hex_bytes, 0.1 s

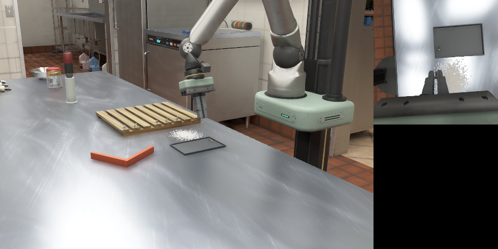R 51 385 1337, 17 94 -29, -86 0 -51, 6. Base. Camera 455, 0 30 95, 100 0 0

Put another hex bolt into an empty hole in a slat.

7557DB7CD8007147F4F0D800800800
